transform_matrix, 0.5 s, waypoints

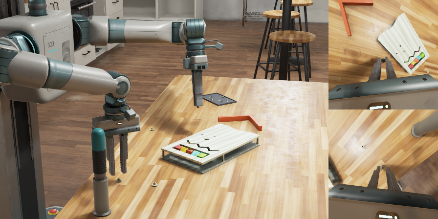R 504 -346 40, 0 0 -100, -72 -70 0, 24. L 621 93 123, 12 -20 -97, 51 -83 23, 16. Base. Camera 1136 -1682 720, -32 89 -32, 94 34 -1
right matrix: 0.699 -0.715 -0.003 0.504 -0.715 -0.699 -0.004 -0.346 0.001 0.005 -1.000 0.040; gripper: 0.024
left matrix: 0.852 0.511 0.117 0.621 0.524 -0.829 -0.197 0.093 -0.004 0.229 -0.973 0.123; gripper: 0.016
base: 0.000 0.000 0.000

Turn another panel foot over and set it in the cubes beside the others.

right matrix: 0.699 -0.715 -0.002 0.505 -0.715 -0.699 -0.004 -0.346 0.001 0.005 -1.000 0.040
left matrix: 0.852 0.504 0.141 0.660 0.523 -0.821 -0.227 0.008 0.002 0.268 -0.964 0.073; gripper: 0.000
